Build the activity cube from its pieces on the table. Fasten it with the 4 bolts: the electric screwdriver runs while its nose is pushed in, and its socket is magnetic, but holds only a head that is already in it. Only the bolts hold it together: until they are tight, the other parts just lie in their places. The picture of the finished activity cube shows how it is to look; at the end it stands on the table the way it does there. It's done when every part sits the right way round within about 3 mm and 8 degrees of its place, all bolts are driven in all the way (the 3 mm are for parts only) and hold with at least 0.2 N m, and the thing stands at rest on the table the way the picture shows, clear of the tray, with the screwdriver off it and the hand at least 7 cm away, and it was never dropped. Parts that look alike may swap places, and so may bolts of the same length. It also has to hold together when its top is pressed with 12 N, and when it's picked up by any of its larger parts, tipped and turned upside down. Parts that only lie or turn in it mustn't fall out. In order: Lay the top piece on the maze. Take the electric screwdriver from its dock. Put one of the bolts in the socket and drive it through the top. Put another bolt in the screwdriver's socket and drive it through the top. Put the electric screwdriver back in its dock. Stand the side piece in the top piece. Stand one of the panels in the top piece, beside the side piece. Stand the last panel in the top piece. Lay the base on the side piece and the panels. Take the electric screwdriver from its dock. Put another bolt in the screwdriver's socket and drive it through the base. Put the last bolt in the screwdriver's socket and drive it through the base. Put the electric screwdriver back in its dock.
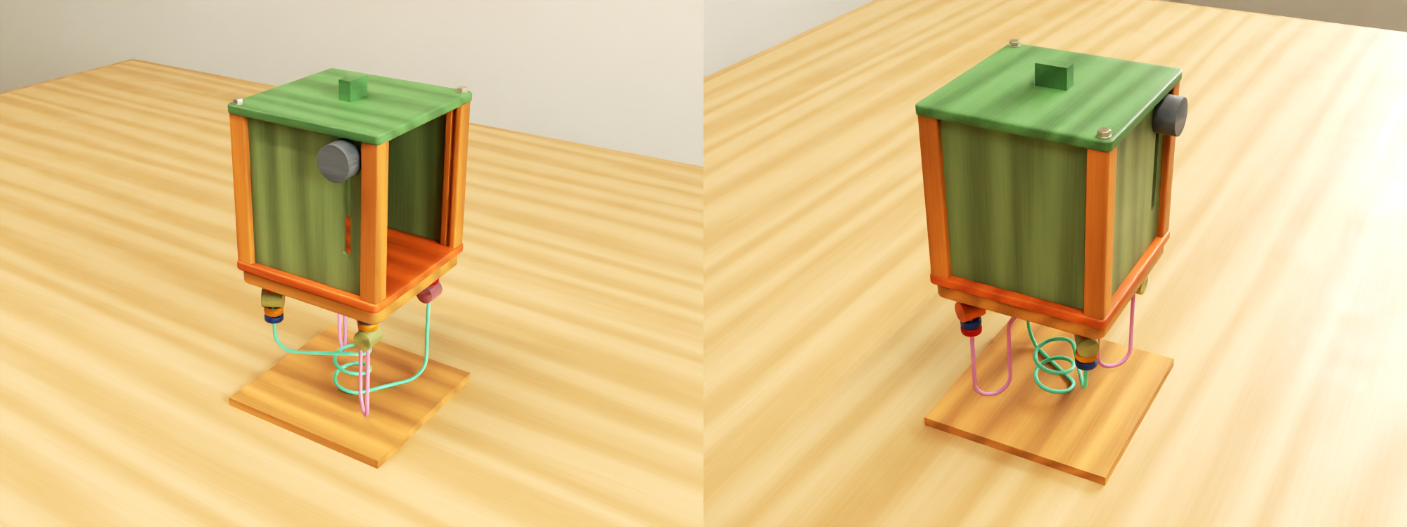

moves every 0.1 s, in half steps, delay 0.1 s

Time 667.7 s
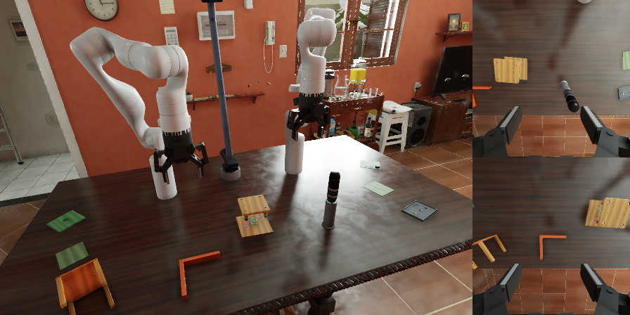C526 R455595409500600501596500526085e393508455 L554587453500600501597500524085e578497526

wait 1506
R500500500500500500460
R497502497500504500460
R493504494501512502460
R484510489502522504460
R480514485502530504500
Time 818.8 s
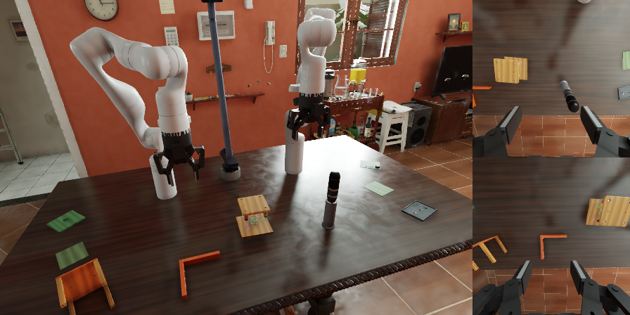C526 R454596408500600501597500522049e393508455 L554587453500600501597500524085e578497526

R471518478503540503500
R469520474504550505500
R463522470503554507500
R465520469503554507500
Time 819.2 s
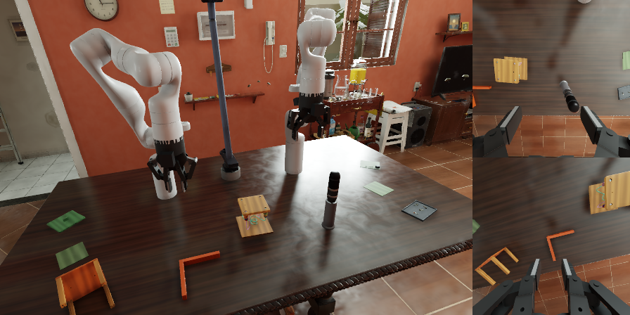C526 R449599404497600504600503494032e394509453 L554587453500600500597500524085e578497526

R462520468503556507500
R463524470503556507500
R462524468501554508500
R462522468500554511500
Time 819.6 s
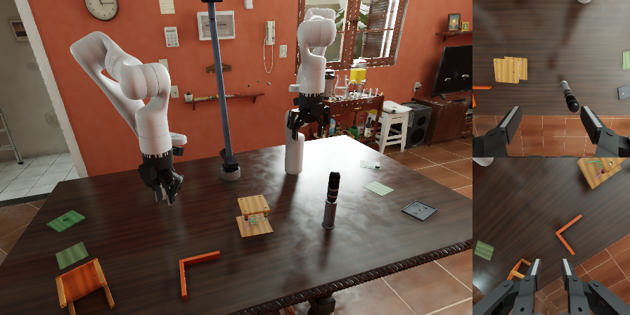C526 R441603398494600508589509455032e395511449 L554587453500600500597500524085e578497526

R462520468500556511500
R466524471500554511500
R461526471500554511500
R461526471498554512500
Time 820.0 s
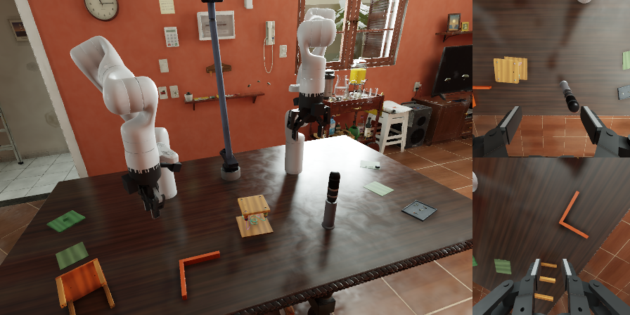C526 R434608392491599512563515424032e397514444 L554587453500600501597500524085e578497526

R461526471499554513500
R465524469497554514500
R465524469497554514500
R463524470497554514500
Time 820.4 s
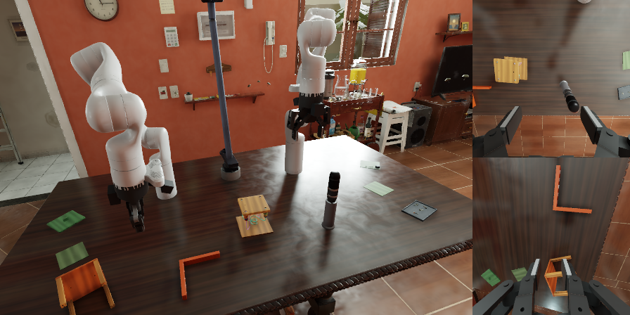C526 R426614385487598516527519406032e400518439 L554587453500600501597500524085e578497526

R463524470497554514500
R460524469496554515500
R463524470496552517500
R463522470496552517500
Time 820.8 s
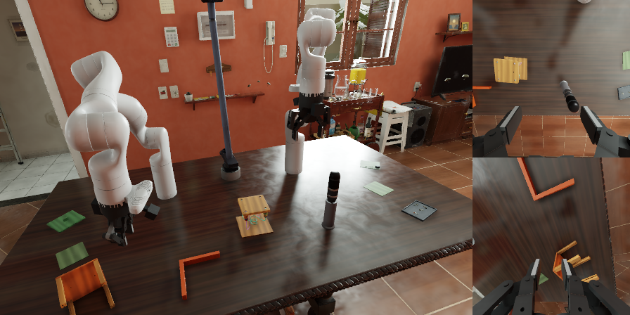C526 R419619379484597520486518403032e402523433 L554587453500600500597500524085e578497526

R462522468495552518500
R462524468495552518500
R465524469495552518500
R463522470495550518500
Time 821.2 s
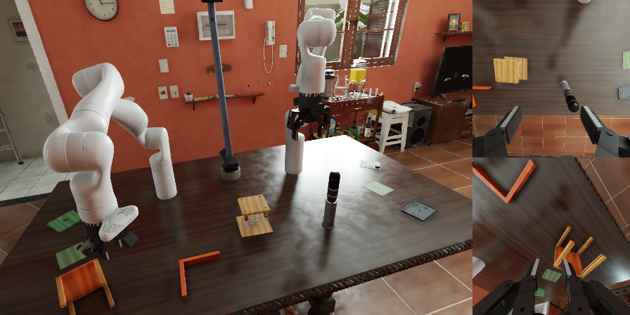C526 R411624372481595524448511415032e405530426 L554587453500600500597500524085e578497526

R466524478494542516500e499534472
R473532488497532512500
R477536497499520507500
R485532505499508503500
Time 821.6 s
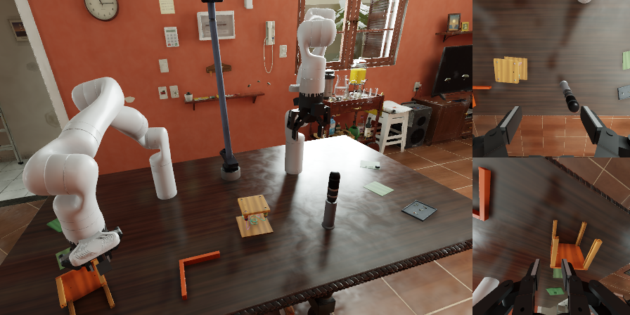C526 R404629367479594528423502436032e405538420 L554587453500600500597500524085e578497526

R492522508
R499510503498500501500
hold
hold
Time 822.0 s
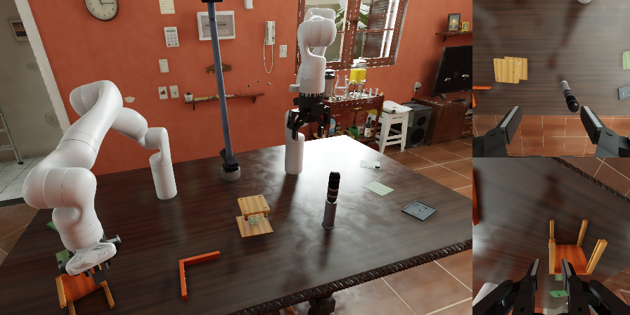C526 R402634368479593529421501439032e404539419 L554587453500600500597500524085e578497526

hold
hold
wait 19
R496510502
R493520505
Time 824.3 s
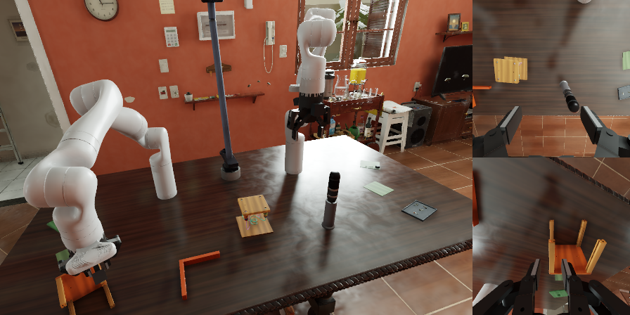C526 R402634367478594528421500439032e404538419 L554587453500600501597500524085e578497526

R491532508
R491534510
R491534510
R493528509497500499500
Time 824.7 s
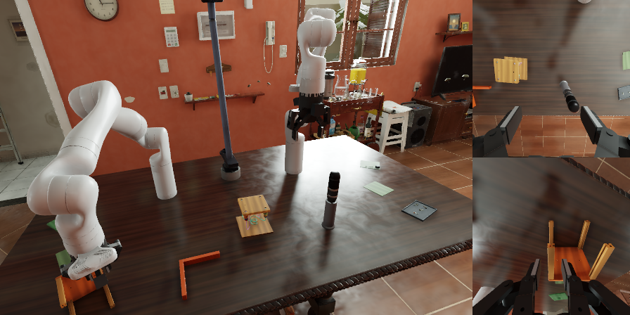C526 R401640369478593528421500439032e403539419 L554587453500600501597500524085e578497526

R496520506
R498512505
R499508503
hold
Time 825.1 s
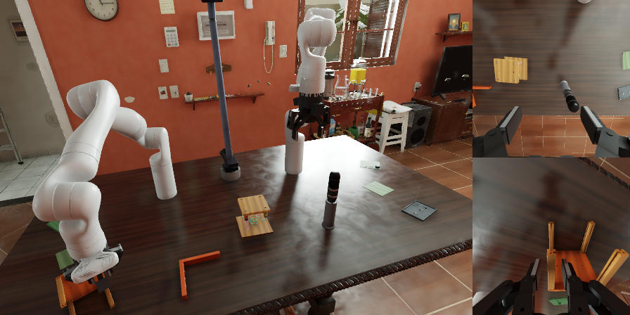C526 R400645370479594527421500439032e402538419 L554587453500600501597500524085e578497526

hold
R500500500500500500467
hold
hold
hold
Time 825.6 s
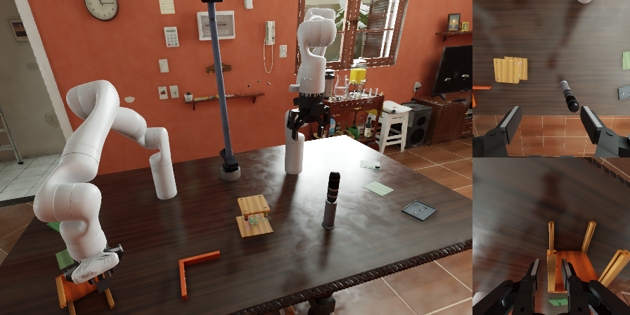C526 R400645371479594527421500439031e402538419 L554587453500600501597500524085e578497526

hold
hold
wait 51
R500494500 L495500498498498501460
R502480499 L482500495497496503460
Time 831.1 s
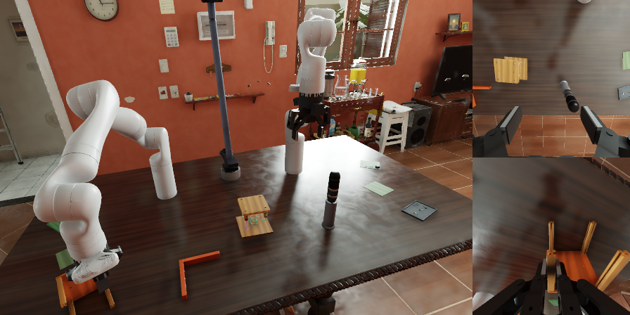C526 R400645371479594527421500439010e402538419 L554587453500600501597500524085e578497526

R504462498 L464500492494492507460
R504444500502498499500 L442500486490488511460
R511440506504492494500 L423500483487484515469
R529442516505482487500 L411500480486482517500
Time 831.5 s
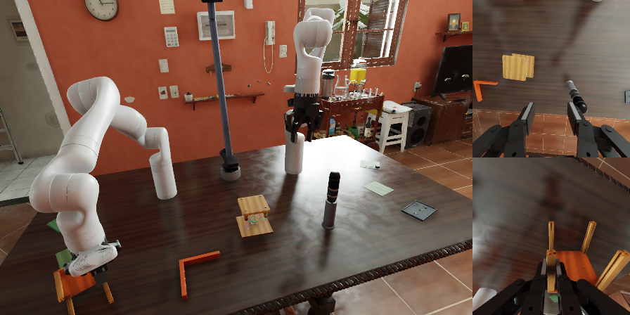C526 R400638371479594527421500438010e402536421 L547587451495600496595506529043e577497527

R543452529508472479500 L401502478485480520500
R556458539510462474500 L398500477484478522500
R560462542511460469500 L398500477484478524500
R564464542512458467500 L403500477484480524500
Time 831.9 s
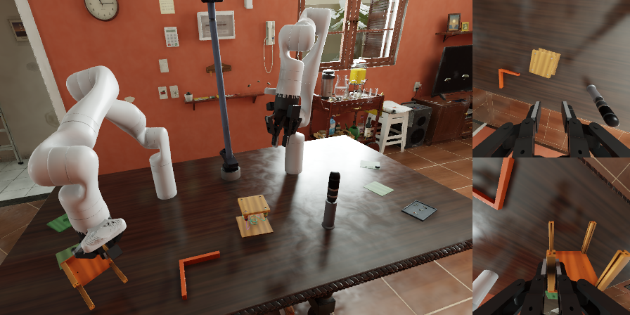C526 R408627376487595528436513425010e400530426 L527587447484597485588521542032e574496528

R560464544510458467500 L403502479486480523500
R563462545507458466500 L403500479486480523500
R562458543505460467500 L401502478487480525500
R562456543505460467500 L400500476486482528500
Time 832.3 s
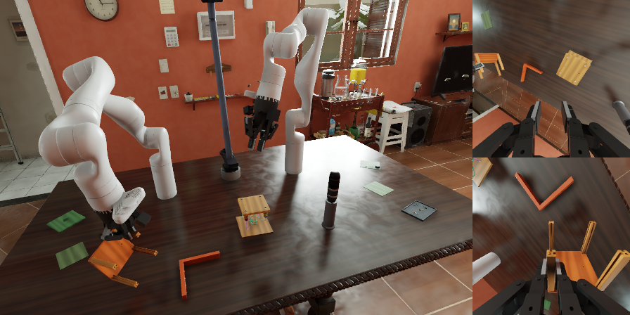C526 R422619385500595532467530410010e396525432 L506588442472592473576539552032e572496527

R564458542503458466500 L406504475489484524500
R564460542502458464500 L422512475491486519500
R563462540500460465500e473492514 L443524479493490514500
R561460541497462464500 L467528484
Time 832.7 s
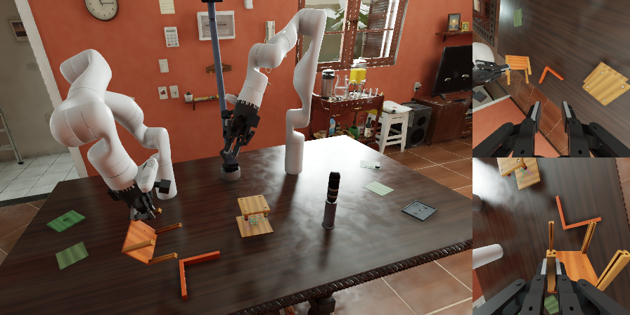C526 R435610394513593535504535406010e393521436 L487589437461584462562554557032e568497522

R563460540495460463500 L484524487
R564460542495460463500
R562460543493462464500 L499504498
R560460542491464465500
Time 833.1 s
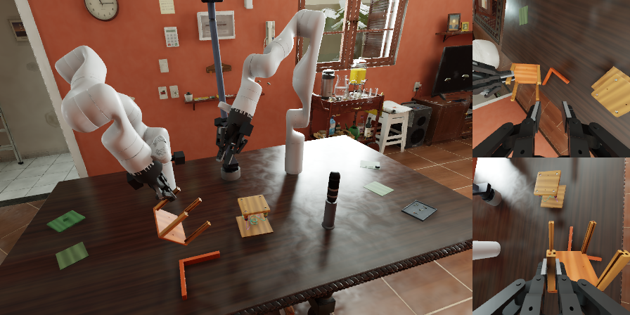C526 R448602403526589538539526412010e388519440 L482593434460582460559557557033e566498518

R555460537492466466500
R549466533494470470500
R539474524493476475500
R527482517495484483500
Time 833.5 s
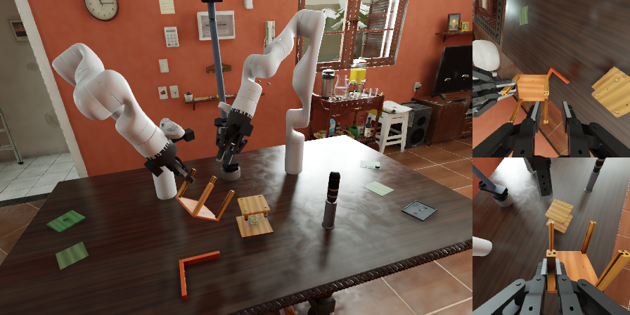C526 R459594411536584540564508424010e385518442 L482593434459582460559557557033e566498518

R516490511498490490500
hold
R503500501
R502500499499500498500
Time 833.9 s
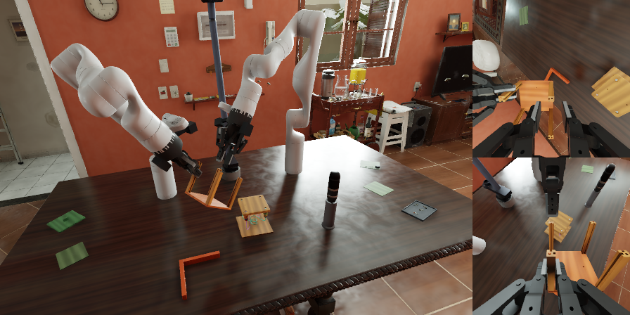C526 R463592414540582541571501430010e383518442 L482593434459582460559557557033e566498518

hold
hold
hold
hold
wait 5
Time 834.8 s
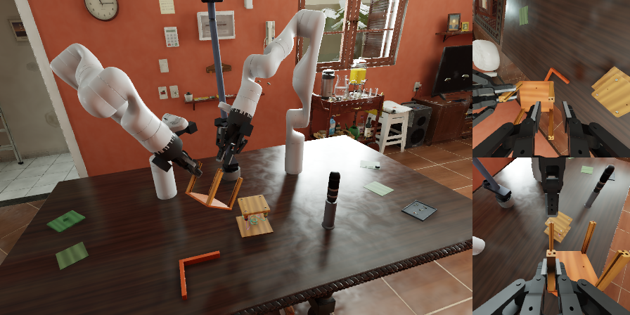C526 R463592414541582541571500430010e383518442 L482593434459582460559557557033e566498518

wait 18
L499504498
L493512494
L488522492500502500500
L486526489
L486526489
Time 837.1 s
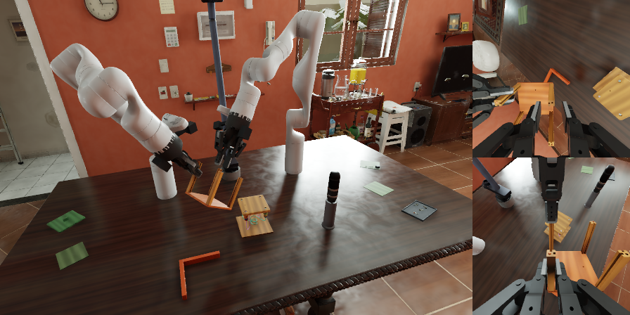C526 R463592414541582541571500430010e383518442 L481596433459582460560557556032e565499516

L488526488
L491522489
L492518491
L495512493
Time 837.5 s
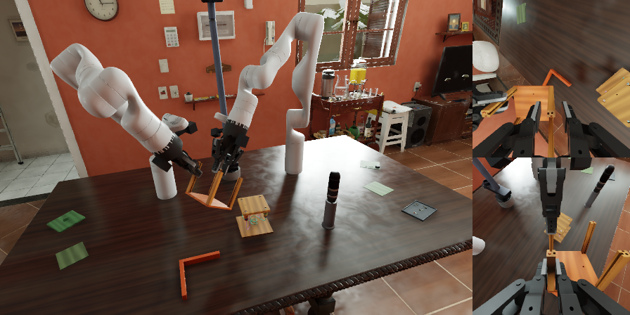C526 R463592414541582541571500430010e383518442 L478602431459582460560557556032e563501511

hold
hold
L500500500500500500468
hold
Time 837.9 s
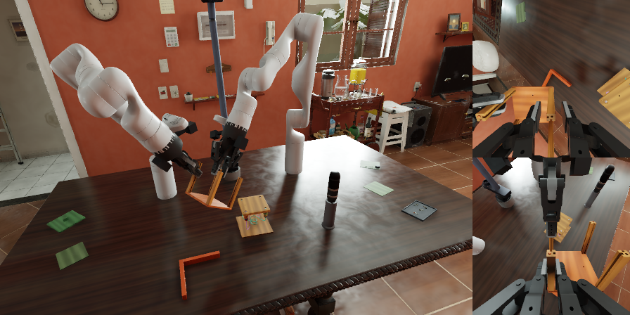C526 R463592414541582541571500430010e383518442 L478603430459582460560557556033e562501509

hold
hold
hold
hold
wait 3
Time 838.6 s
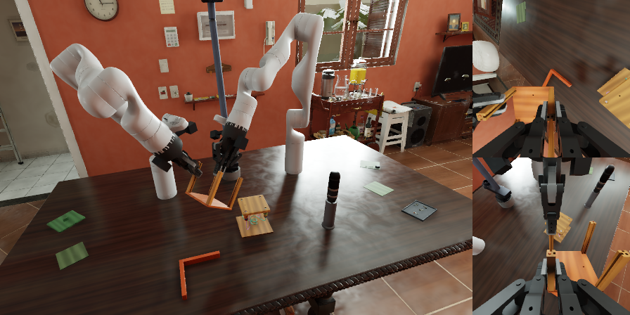C526 R463592414541582541571500430010e383518442 L478603430459582460559557556011e562501510

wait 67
R500500500500500500521
hold
hold
hold
hold
L500498500
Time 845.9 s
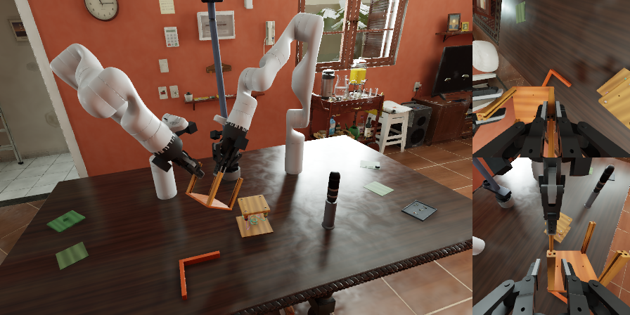C526 R463592414541582541571500430031e383518442 L478603430459582460560557557011e562502509

R497494497
R492484492
R487472484
R480460480
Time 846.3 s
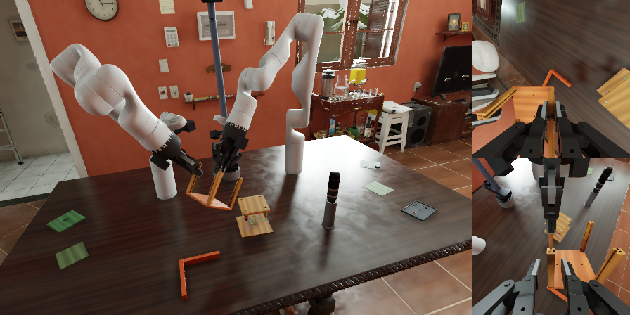C526 R462589413541582541571500429031e383518443 L478603430459582460560557556011e562502509

R470456480496498500500
R456462489488494498500
R443480505479492496500 L501500502500498500500
R439508525469488494500 L502502506504494498500
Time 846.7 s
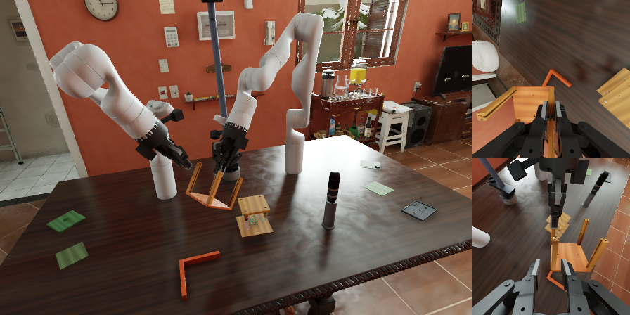C526 R454581410541583537573495431031e382517445 L478603430459582460560557557011e562502509

R439528540463486494500 L504504509508490499500
R443534540463486496500 L509508516513484499500
R450528535468488497500 L514512522519478498500
R461520526475490498500 L517514530524470496500
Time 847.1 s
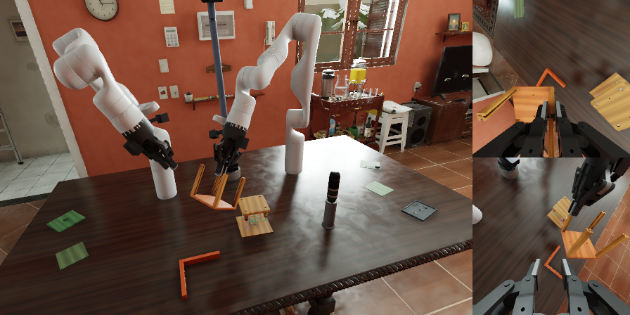C526 R442587417541589519578476443031e373507467 L479604433463585463554552566011e561501510

R475512517485494500500 L521514532530464494500
R488506507494496501500 L522516536532460493500
L523520538532458493500
R500500500500500500500 L523520538531458491500
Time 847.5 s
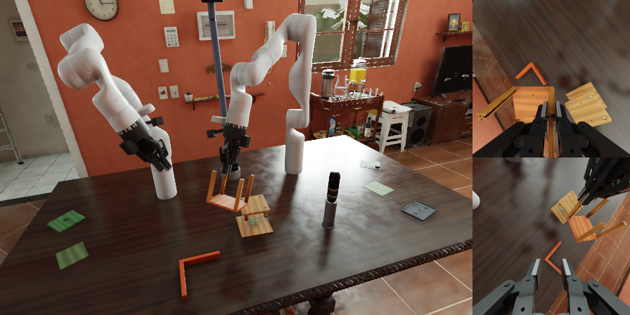C526 R438589420541590512581470449031e372503480 L483607439476593474535533587011e556501511

L525520537528458488500
L524518540527458486500
R500500500 L522518541525458487500
L520518535523460488500
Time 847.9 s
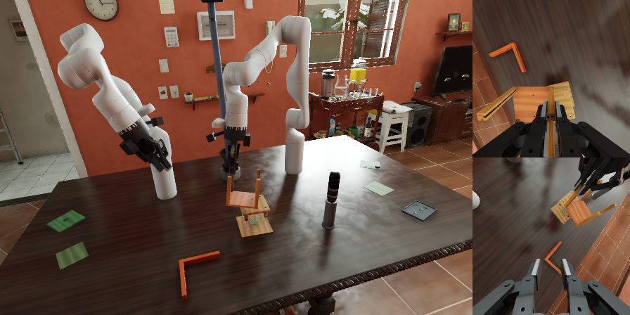C526 R438589420541590512580470449031e372503480 L488611447489599488508513599011e551503508

L517520530520464487500
L512526523516474491500
L506536515508486494500
L505538507504494498500
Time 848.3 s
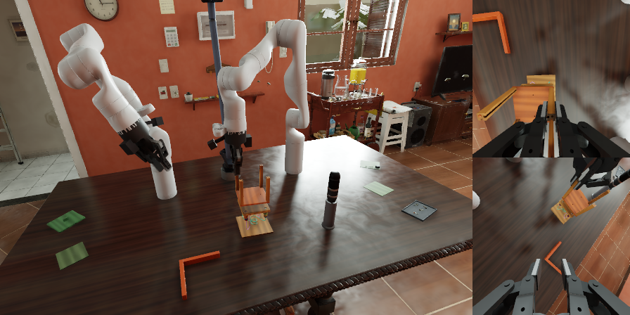C526 R438589420541590512580470449031e372503480 L491616452498600500485500599011e546506505

L502530504502498499500
L500516500
hold
hold
